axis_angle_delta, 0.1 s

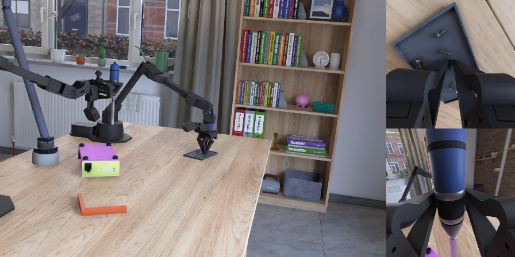R 281 12 1092, 42 90 9, 91 -42 -1, 34. L 551 395 775, 0 0 -100, 65 -76 0, 9. Camera 897 -1465 1298, -21 95 -22, 97 23 7

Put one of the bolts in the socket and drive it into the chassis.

right position: 0.0 0.0 0.0; rotation: 0.72 -0.16 0.67 0.1; gripper: 2.9
